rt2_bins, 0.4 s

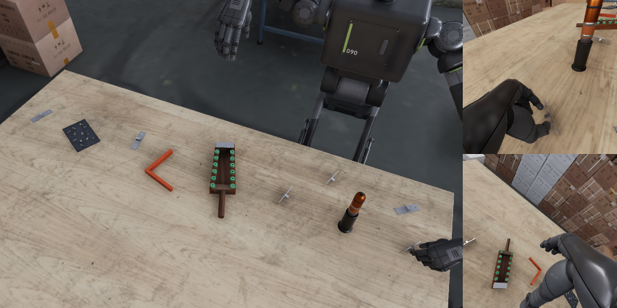R 355 -339 472, 0 0 -100, 100 0 0, 96, tips 15 -12 123, 21 106 124, 4 106 125, -13 107 122, -28 104 102. L 516 340 36, -32 -39 -86, -78 63 0, 13, tips 15 -27 124, 16 -67 126, 6 -43 74, -10 -40 66, -22 -39 60. Base. Camera 1196 2 1083, -59 -25 -77, -40 92 1

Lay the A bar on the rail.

0 128 128 128 128 128 128 0 128 128 128 128 128 128 128 128 128 128 128 128 128 128 128 128 128 125 128 128 128 255 130 108 121 131 147 120 128 128 126 128 128 126 129 127 126 128 128 128
